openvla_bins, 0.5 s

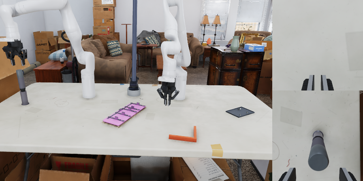R -751 -178 1409, 0 94 33, -99 -5 15, 61. L 181 64 1283, -1 94 33, -93 -13 33, 9. Camera 585, 0 -94 -33

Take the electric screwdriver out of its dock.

128 128 128 128 128 128 181 176 124 136 128 61 105 29
